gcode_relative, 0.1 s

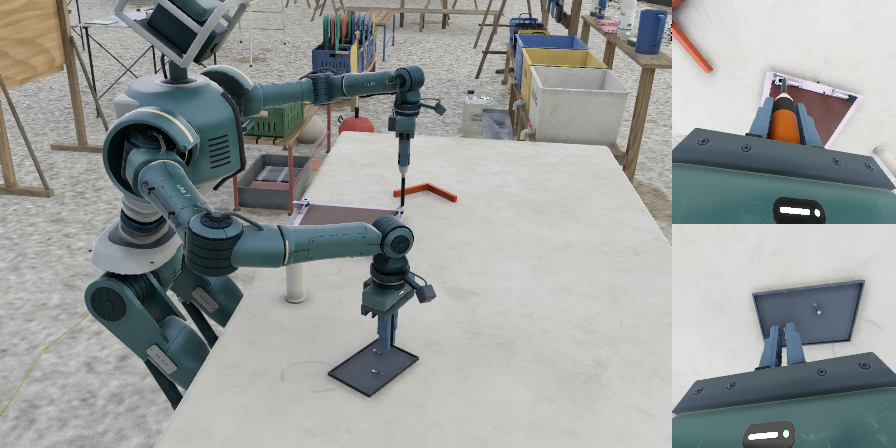R 516 -317 43, 0 1 -100, -43 -90 -1, 8. L 497 312 180, 0 0 -100, 1 -100 0, 30. Base. Camera 586 -1359 738, -14 90 -41, 99 16 1

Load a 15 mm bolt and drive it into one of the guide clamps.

T1 G91 G1 X0.0 Y0.0 Z0.0 A0.0 B0.0 C0.0 S9.0
T2 G91 G1 X-0.3 Y0.1 Z-2.3 A0.0 B0.0 C0.0 S0.0
